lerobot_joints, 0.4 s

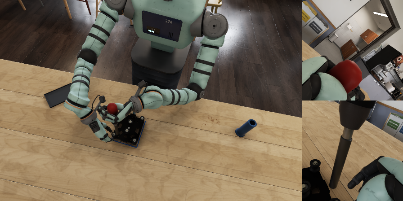R joints 60 23 -23 67 90 -82 22, 619 -46 836, -26 35 -90, 80 61 0, 15, tips 13 20 105, 13 58 105, 5 36 62. L joints 47 10 -23 96 31 -33 111, 611 -69 1030, 21 -97 14, -98 -20 9, 0, tips 12 -42 99, 16 -31 100, 4 -33 99. Torso joints 192. Base. Camera 846 158 1554, -53 -12 -84, -32 94 7
{"right_j1.pos": 60.2, "right_j2.pos": 22.9, "right_j3.pos": -23.2, "right_j4.pos": 66.8, "right_j5.pos": 90.2, "right_j6.pos": -82.1, "right_j7.pos": 21.5, "right_grip.pos": 18, "right_thumb_x.pos": 12.6, "right_thumb_y.pos": 20.1, "right_thumb_z.pos": 104.8, "right_index_x.pos": 13.1, "right_index_y.pos": 58.3, "right_index_z.pos": 105.0, "right_middle_x.pos": 5.2, "right_middle_y.pos": 36.3, "right_middle_z.pos": 62.0, "left_j1.pos": 47.2, "left_j2.pos": 10.3, "left_j3.pos": -22.9, "left_j4.pos": 96.4, "left_j5.pos": 30.8, "left_j6.pos": -32.9, "left_j7.pos": 111.1, "left_grip.pos": 0, "left_thumb_x.pos": 11.7, "left_thumb_y.pos": -42.1, "left_thumb_z.pos": 99.0, "left_index_x.pos": 16.5, "left_index_y.pos": -31.1, "left_index_z.pos": 100.1, "left_middle_x.pos": 4.2, "left_middle_y.pos": -32.8, "left_middle_z.pos": 99.2, "t1.pos": 192.2, "forward.pos": 0.0, "left.pos": 0.0, "turn_left.pos": 0.0}

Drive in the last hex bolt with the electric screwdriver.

{"right_j1.pos": 59.4, "right_j2.pos": 24.8, "right_j3.pos": -22.2, "right_j4.pos": 67.3, "right_j5.pos": 92.2, "right_j6.pos": -83.3, "right_j7.pos": 20.4, "right_grip.pos": 18, "right_thumb_x.pos": 12.8, "right_thumb_y.pos": 19.6, "right_thumb_z.pos": 104.7, "right_index_x.pos": 13.0, "right_index_y.pos": 58.1, "right_index_z.pos": 105.0, "right_middle_x.pos": 5.1, "right_middle_y.pos": 36.4, "right_middle_z.pos": 62.3, "left_j1.pos": 48.2, "left_j2.pos": 6.9, "left_j3.pos": -22.8, "left_j4.pos": 94.2, "left_j5.pos": 28.3, "left_j6.pos": -33.3, "left_j7.pos": 111.1, "left_grip.pos": 0, "left_thumb_x.pos": 22.6, "left_thumb_y.pos": -61.7, "left_thumb_z.pos": 87.6, "left_index_x.pos": 14.5, "left_index_y.pos": -9.9, "left_index_z.pos": 83.7, "left_middle_x.pos": 4.1, "left_middle_y.pos": -30.6, "left_middle_z.pos": 97.8, "t1.pos": 192.3, "forward.pos": 0.0, "left.pos": -0.2, "turn_left.pos": 0.0}
